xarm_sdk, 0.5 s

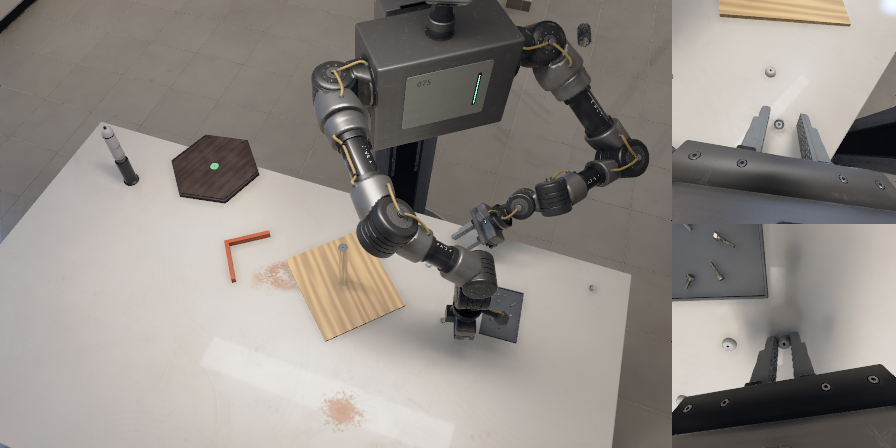R 555 -79 18, 0 0 -100, 93 -37 0, 18. L 320 16 40, -8 -70 -71, -99 12 -1, 36. Base. Camera 1056 -507 1402, -54 13 -83, 27 96 -3
right.set_servo_cartesian([554.8, -79.0, 18.4, 179.9, 0.1, 68.2])
right.set_gripper_position(137)
left.set_servo_cartesian([320.2, 15.9, 40.1, -179.5, -44.9, -97.0])
left.set_gripper_position(277)
base.move(0.0, 0.0, 0.0)

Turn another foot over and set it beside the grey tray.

right.set_servo_cartesian([553.7, -80.3, 9.7, 179.9, 0.1, 68.2])
right.set_gripper_position(117)
